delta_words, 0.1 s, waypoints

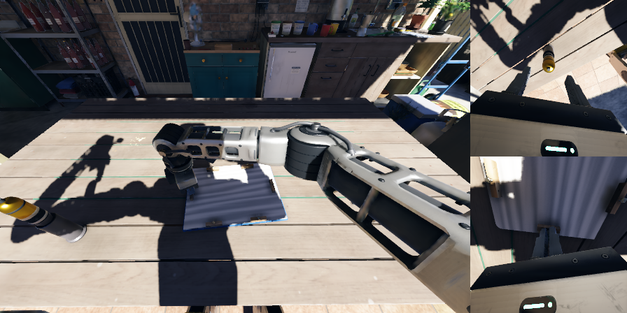R -144 442 268, 0 100 0, 45 0 -89, 5. L -457 242 145, 0 100 0, 71 0 -70, 68. Base. Head 1 47. Camera 484, 0 73 68, 100 0 0

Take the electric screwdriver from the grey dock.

R down 2 ccw 1 open 14 L right 1 away 1 tipaway 0 B500500500 E499495
